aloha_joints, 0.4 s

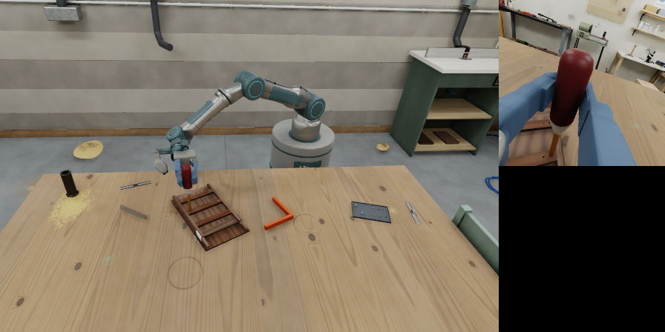R joints 63 60 62 93 68 59, 600 -603 946, 98 12 -16, 12 -99 0, 32. Torso joints 55. Base. Camera 1542 -480 1654, -82 10 -56, 10 99 3
[1.094, 1.041, 1.085, 1.621, 1.190, 1.031, 0.36, 0.055, 0.000, 0.000, 0.000]

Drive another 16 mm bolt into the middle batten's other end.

[1.093, 1.045, 1.086, 1.622, 1.189, 1.029, 0.25, 0.054, 0.000, 0.000, 0.000]
